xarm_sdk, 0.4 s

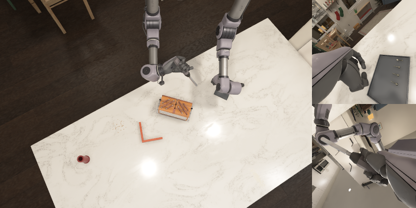R 371 -44 418, 56 70 45, -79 62 2, 0, tips 64 96 78, 20 32 76, 5 29 63, -10 28 59, -27 39 71. L 293 200 50, 0 0 -100, 94 33 0, 1, tips 15 -35 108, 22 -58 109, 5 -44 74, -11 -40 66, -27 -38 59. Base. Camera 821 -214 1358, -29 0 -96, 1 100 0
right.set_servo_cartesian([371.3, -44.3, 418.4, 2.1, 63.3, 53.9])
right.set_gripper_position(0)
right.move_thumb(64.4, 96.4, 78.4)
right.move_index(20.4, 32.5, 76.2)
right.move_middle(5.0, 28.8, 63.3)
right.move_ring(-10.3, 27.8, 59.2)
right.move_little(-27.2, 39.5, 70.9)
left.set_servo_cartesian([293.2, 200.1, 50.2, -179.8, 0.2, 109.5])
left.set_gripper_position(7)
left.move_thumb(15.3, -35.1, 108.2)
left.move_index(21.9, -57.8, 109.1)
left.move_middle(5.0, -43.9, 74.1)
left.move_ring(-11.3, -39.9, 65.8)
left.move_little(-27.1, -37.7, 59.5)
base.move(0.0, 0.0, 0.0)

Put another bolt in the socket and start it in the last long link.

right.set_servo_cartesian([371.4, -42.5, 419.5, 1.9, 63.4, 53.8])
right.move_thumb(64.9, 95.2, 80.2)
right.move_index(20.4, 32.6, 70.5)
right.move_middle(5.0, 30.6, 59.2)
right.move_ring(-10.4, 29.2, 55.6)
right.move_little(-27.2, 39.6, 68.9)
left.set_servo_cartesian([293.4, 201.8, 50.5, -179.9, 0.2, 109.5])
left.set_gripper_position(5)
left.move_thumb(15.1, -35.6, 108.3)
left.move_index(21.5, -57.4, 109.0)
left.move_middle(5.0, -43.9, 74.2)
left.move_ring(-11.4, -40.0, 65.2)
left.move_little(-27.3, -37.6, 58.8)
base.move(-2.8, 68.1, -6.5)
